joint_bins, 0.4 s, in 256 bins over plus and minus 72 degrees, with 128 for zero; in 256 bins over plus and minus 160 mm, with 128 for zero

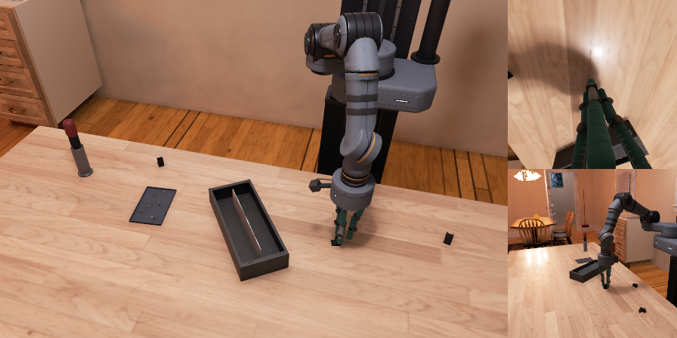R joints 56 -76 57 98 -8 30 -123, 516 3 36, 0 0 -100, 71 71 0, 21. Torso joints 781. Base. Camera 1293 -24 886, -74 -21 -64, -26 96 -1

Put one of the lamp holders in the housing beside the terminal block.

132 127 122 130 134 130 122 31 127 128 128 128
